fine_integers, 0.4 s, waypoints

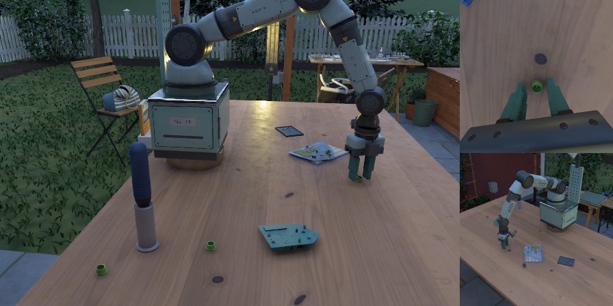R 516 -100 782, -1 0 -100, 94 35 0, 36. Camera 261 -1102 1241, -12 92 -38, 99 13 0
51607,-9984,78247,-17830,-25798,20,3620

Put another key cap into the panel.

51708,-9973,77984,-17837,-25811,13,3620
